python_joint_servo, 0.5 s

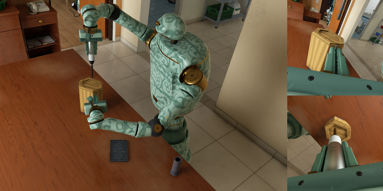R joints 134 20 -98 72 -108 131 -74, 523 -115 439, 0 0 -100, 98 -17 0, 31. L joints 61 19 -42 66 -83 94 -101, 545 14 233, -25 -96 -10, -97 24 10, 2. Torso joints 280. Base. Camera 835 1080 1133, -38 -69 -62, -90 42 9
right.servo_j([2.336, 0.346, -1.707, 1.248, -1.891, 2.279, -1.300])
right.gripper.move(0.031)
left.servo_j([1.067, 0.335, -0.732, 1.157, -1.453, 1.644, -1.767])
left.gripper.move(0.002)
torso.move(0.280)
base.move(0.000, 0.000, 0.000)

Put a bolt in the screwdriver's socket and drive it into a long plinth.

right.servo_j([2.336, 0.345, -1.708, 1.248, -1.891, 2.280, -1.301])
right.gripper.move(0.000)
left.servo_j([1.029, 0.176, -0.689, 1.138, -1.462, 1.560, -1.823])
left.gripper.move(0.005)
